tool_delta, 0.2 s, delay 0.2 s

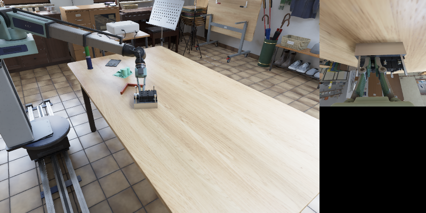R -107 606 1102, 6 79 -61, 100 1 10, 11. Base. Camera 1428, 0 55 84, 100 -1 0

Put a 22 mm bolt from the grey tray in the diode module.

R500500500500500500512
